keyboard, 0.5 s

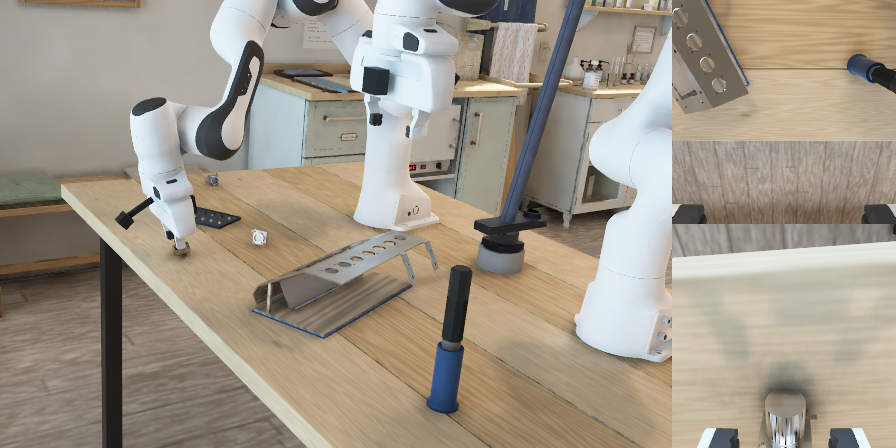R -287 554 1517, 18 98 9, -49 1 87, 46. L 103 210 1138, 0 100 0, 55 0 -84, 80. Camera 595, 3 31 95, 100 -8 0

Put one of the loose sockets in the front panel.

R> d2 f20 w2
